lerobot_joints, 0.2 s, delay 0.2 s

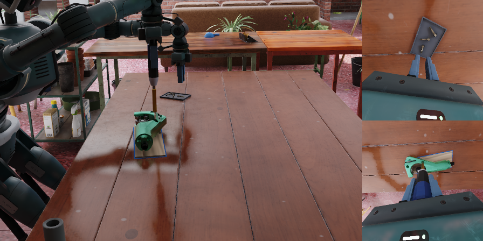R joints 117 17 -98 74 -65 97 -133, 498 -61 256, 0 0 -100, 17 -98 0, 31. L joints 94 47 -96 62 94 -89 -1, 572 385 83, 0 0 -100, 28 96 0, 16. Torso joints 267. Base. Camera 631 -1541 591, -3 94 -34, 100 2 -2
{"right_j1.pos": 117.1, "right_j2.pos": 16.7, "right_j3.pos": -98.0, "right_j4.pos": 73.7, "right_j5.pos": -64.9, "right_j6.pos": 97.4, "right_j7.pos": -133.2, "right_grip.pos": 29, "left_j1.pos": 94.2, "left_j2.pos": 47.0, "left_j3.pos": -96.0, "left_j4.pos": 61.9, "left_j5.pos": 93.9, "left_j6.pos": -88.6, "left_j7.pos": -1.2, "left_grip.pos": 14, "t1.pos": 266.9, "forward.pos": 0.0, "left.pos": 0.0, "turn_left.pos": 0.0}

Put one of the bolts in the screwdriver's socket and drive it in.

{"right_j1.pos": 115.8, "right_j2.pos": 17.1, "right_j3.pos": -98.4, "right_j4.pos": 75.2, "right_j5.pos": -65.9, "right_j6.pos": 95.8, "right_j7.pos": -132.4, "right_grip.pos": 0, "left_j1.pos": 94.2, "left_j2.pos": 47.0, "left_j3.pos": -96.0, "left_j4.pos": 62.0, "left_j5.pos": 93.9, "left_j6.pos": -88.6, "left_j7.pos": -1.2, "left_grip.pos": 14, "t1.pos": 267.0, "forward.pos": 0.0, "left.pos": -0.3, "turn_left.pos": 0.0}
